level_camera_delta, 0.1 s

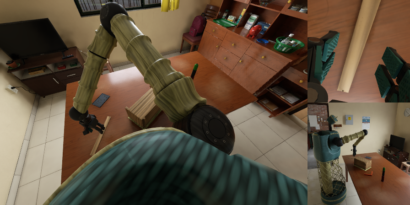R -405 729 293, 0 100 0, -99 0 15, 68. Base. Head -50 54. Camera 819, 0 81 59, 100 0 0

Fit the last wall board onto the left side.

R499513499500500500475 B500500500
